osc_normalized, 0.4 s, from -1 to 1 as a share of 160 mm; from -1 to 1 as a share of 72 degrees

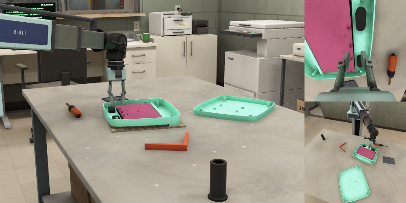R 616 356 74, 0 -1 -100, -98 21 0, 31. Base. Camera 56 -1239 473, 40 89 -23, 91 -41 -1

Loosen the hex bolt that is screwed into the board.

[0.202, 0.422, -0.041, 0.005, 0.001, 0.001, 0.74, 0.000, 0.000, 0.000]
